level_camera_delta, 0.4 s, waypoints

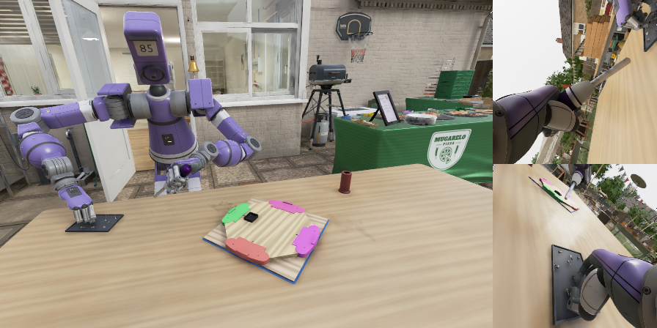R -573 462 665, 1 100 -8, 83 -6 -56, 2, tips 17 35 106, 18 59 108, 6 43 74, -10 40 66. L -221 325 608, 11 55 -83, 70 55 46, 0, tips 36 -65 102, 20 -36 71, 5 -35 70, -9 -31 66. Base. Camera 464, -1 36 93, 100 3 0

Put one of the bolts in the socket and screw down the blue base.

R500503500501500500499t500501500i500500500m500500500r500500499 L500499500501500500500t498491495i503492485m500490486r499488486 B500500500
